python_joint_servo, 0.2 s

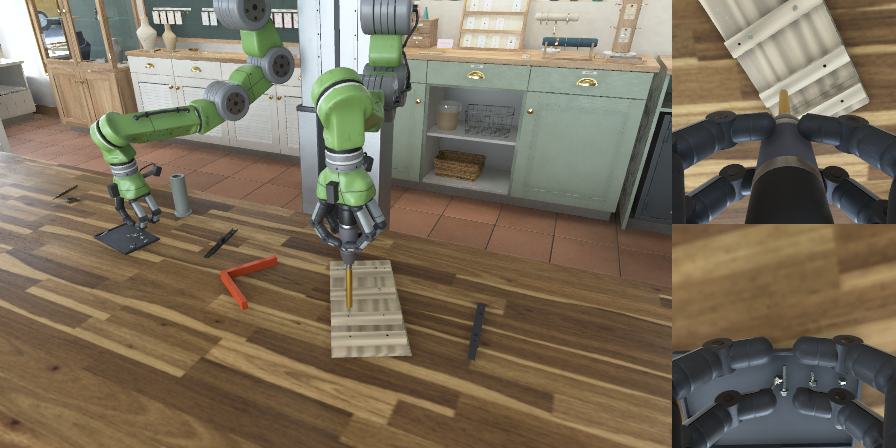R joints 21 -27 78 41 40 -120 -58, 418 -332 26, -8 2 -100, 20 98 0, 11, tips 18 -14 131, 18 13 130, -18 13 131, -18 -13 130. L joints 12 1 79 29 55 -144 -51, 534 304 176, -5 2 -100, 9 100 1, 11, tips 18 15 130, 18 -13 130, -18 -9 129, -18 10 130. Torso joints 701. Base. Camera 1195 603 589, -80 -39 -46, -43 90 -1
right.servo_j([0.369, -0.468, 1.361, 0.723, 0.704, -2.099, -1.018])
right.gripper.move(0.011)
right.move_thumb(0.018, -0.014, 0.131)
right.move_index(0.018, 0.013, 0.130)
right.move_middle(-0.018, 0.013, 0.131)
right.move_ring(-0.018, -0.013, 0.130)
left.servo_j([0.216, 0.022, 1.370, 0.501, 0.965, -2.515, -0.886])
left.gripper.move(0.011)
left.move_thumb(0.018, 0.015, 0.130)
left.move_index(0.018, -0.013, 0.130)
left.move_middle(-0.018, -0.009, 0.129)
left.move_ring(-0.018, 0.010, 0.130)
torso.move(0.701)
base.move(0.000, 0.000, 0.000)

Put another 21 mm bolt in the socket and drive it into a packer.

right.servo_j([0.369, -0.470, 1.362, 0.725, 0.705, -2.100, -1.018])
right.move_middle(-0.018, 0.013, 0.130)
left.servo_j([0.216, 0.021, 1.378, 0.498, 0.969, -2.520, -0.883])
left.gripper.move(0.000)
left.move_thumb(0.018, 0.010, 0.127)
left.move_index(0.017, -0.006, 0.126)
left.move_middle(-0.019, -0.004, 0.126)
left.move_ring(-0.019, 0.004, 0.127)
